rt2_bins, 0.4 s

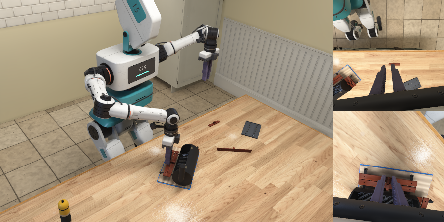R 506 -170 56, 0 0 -100, -46 89 0, 21. L 369 288 296, 0 0 -100, 0 100 0, 18. Base. Camera 1204 -1067 1094, -53 65 -55, 75 66 6

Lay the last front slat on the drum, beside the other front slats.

0 121 122 154 128 128 123 214 136 130 122 128 128 124 210 128 128 128
